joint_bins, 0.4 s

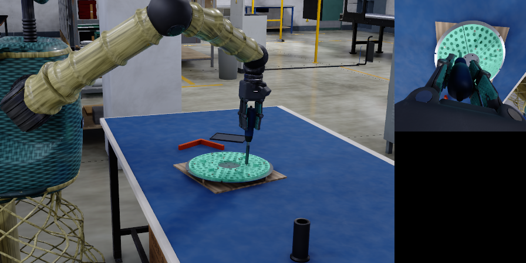R joints 127 24 49 94 -54 -71 -49, 774 -78 183, -5 -2 -100, -99 -15 5, 34. Torso joints 512. Base. Camera 370 -1765 646, 12 95 -27, 99 -13 0

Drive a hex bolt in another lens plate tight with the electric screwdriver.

131 135 127 138 122 138 132 55 128 128 128 128
